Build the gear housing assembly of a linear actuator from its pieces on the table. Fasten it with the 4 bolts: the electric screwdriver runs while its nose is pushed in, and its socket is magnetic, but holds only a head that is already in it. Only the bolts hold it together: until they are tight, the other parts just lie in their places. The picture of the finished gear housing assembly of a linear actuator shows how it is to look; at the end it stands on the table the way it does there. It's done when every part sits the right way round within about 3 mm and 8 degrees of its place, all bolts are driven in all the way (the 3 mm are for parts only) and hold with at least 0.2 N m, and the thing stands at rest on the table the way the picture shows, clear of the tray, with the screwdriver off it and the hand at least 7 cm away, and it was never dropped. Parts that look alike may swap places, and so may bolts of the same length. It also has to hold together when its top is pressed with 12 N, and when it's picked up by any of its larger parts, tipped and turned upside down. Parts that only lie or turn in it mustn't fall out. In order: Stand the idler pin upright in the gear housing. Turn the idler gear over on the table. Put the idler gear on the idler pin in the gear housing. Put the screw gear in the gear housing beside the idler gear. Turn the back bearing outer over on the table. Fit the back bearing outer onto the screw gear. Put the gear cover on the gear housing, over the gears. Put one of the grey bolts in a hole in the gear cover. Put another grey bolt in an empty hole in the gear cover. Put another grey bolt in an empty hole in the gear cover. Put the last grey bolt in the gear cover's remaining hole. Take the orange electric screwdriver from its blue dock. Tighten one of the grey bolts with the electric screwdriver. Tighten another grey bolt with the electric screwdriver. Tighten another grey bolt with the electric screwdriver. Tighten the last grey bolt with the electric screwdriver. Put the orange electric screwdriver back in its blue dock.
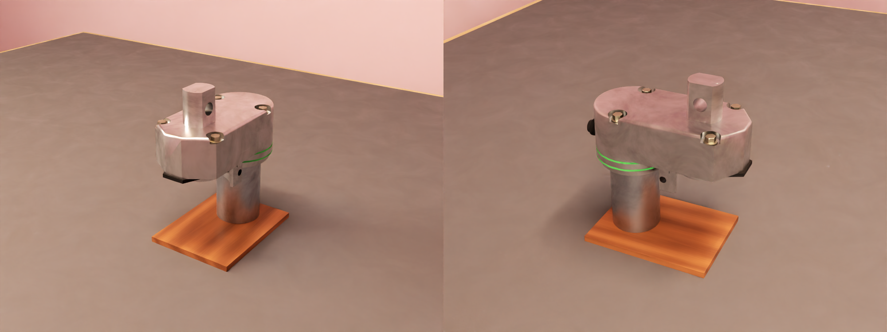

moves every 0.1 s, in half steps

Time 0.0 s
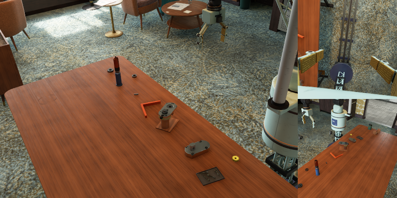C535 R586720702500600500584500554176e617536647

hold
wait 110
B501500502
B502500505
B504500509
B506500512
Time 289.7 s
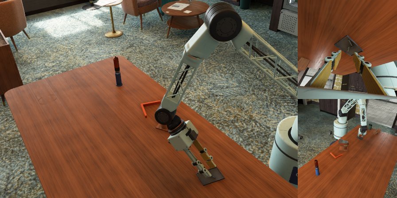C535 R552782497556577469548500588051e561613525

R500504500
R501508502
R501510502
R501512502
R500512500
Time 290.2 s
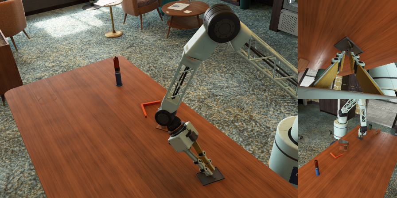C535 R552784497556577469548500588019e560615525

R502512499
R502512499
R502512499
R500512500
R500510500
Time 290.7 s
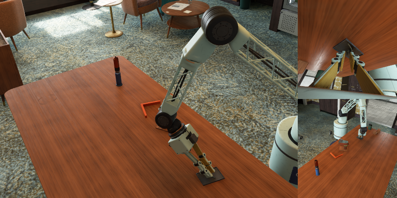C535 R552787497556577469548500588019e558617525

R501510502
R500508500
R500508500
R500508500
R500508500
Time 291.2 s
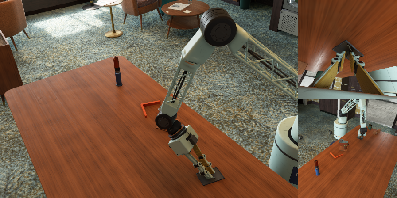C535 R552789497556577469548500588019e557618525

R500500500
hold
hold
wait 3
R500500500500500500481
hold
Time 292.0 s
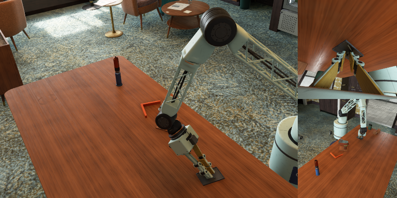C535 R552789497556577469548500588011e557618525

hold
hold
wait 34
R500498500
R500494500
R500488500
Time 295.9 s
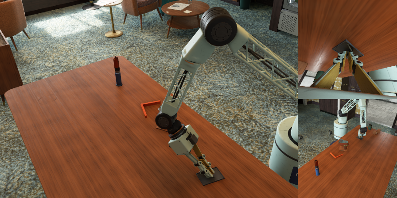C535 R552788497556577469548500588010e557618525

R500478500
R500464500
R503446500
R503432500
R500414500
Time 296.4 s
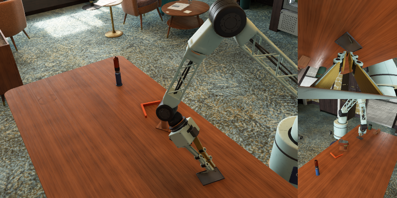C535 R553775497555578470548500588010e564610525

R497404500
R500398500
R502402499
R502412499
R499428498
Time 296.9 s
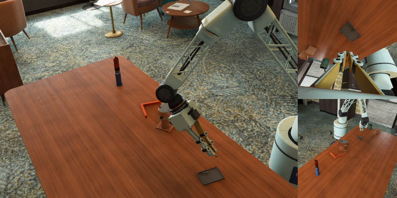C535 R552752497554578470548500588010e581595525

R499450498
R500470500
R500486500
hold
hold
